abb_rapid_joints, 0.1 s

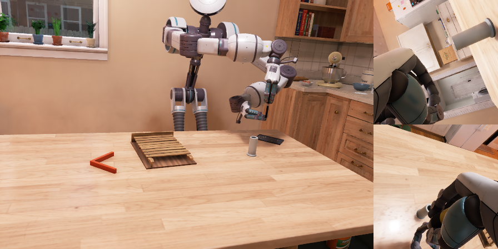R joints 107 6 -87 78 57 -104 105, 780 135 271, -13 4 -99, 77 -62 -13, 20, tips 22 38 153, 34 78 155, 9 80 154. L joints 83 38 -99 106 -37 -80 29, 784 134 167, 77 64 -7, -64 75 -18, 0, tips 26 -48 133, 28 -64 135, 9 -55 82. Torso joints 489. Base. Camera 2050 -702 539, -91 30 -29, 29 96 8
T_ROB_R: MoveAbsJ [107.0,5.9,-86.7,77.7,57.1,-104.1,105.4], vmax, fine, tool0;
T_ROB_R: g_MoveTo 19.9;
T_ROB_R: Set_thumb [22.0,38.5,152.7];
T_ROB_R: Set_index [34.2,77.5,154.6];
T_ROB_R: Set_middle [9.2,80.1,153.6];
T_ROB_L: MoveAbsJ [82.7,37.7,-99.0,106.1,-37.2,-80.1,29.3], vmax, fine, tool0;
T_ROB_L: g_MoveTo 0.0;
T_ROB_L: Set_thumb [25.8,-48.5,133.0];
T_ROB_L: Set_index [27.9,-64.1,135.3];
T_ROB_L: Set_middle [8.8,-55.0,81.9];
Set_torso [489.2];
Set_base [0.0,0.0,0.0];

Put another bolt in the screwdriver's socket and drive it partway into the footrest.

T_ROB_R: MoveAbsJ [107.0,5.9,-86.8,77.9,57.0,-104.3,105.5], vmax, fine, tool0;
T_ROB_R: g_MoveTo 5.4;
T_ROB_R: Set_thumb [22.1,61.5,144.7];
T_ROB_R: Set_index [32.7,69.8,152.4];
T_ROB_R: Set_middle [8.1,67.1,148.6];
T_ROB_L: MoveAbsJ [82.8,37.8,-98.9,106.3,-37.0,-80.1,29.2], vmax, fine, tool0;
T_ROB_L: Set_thumb [23.8,-52.5,132.0];
T_ROB_L: Set_index [27.8,-61.7,134.1];
T_ROB_L: Set_middle [8.8,-54.9,81.6];
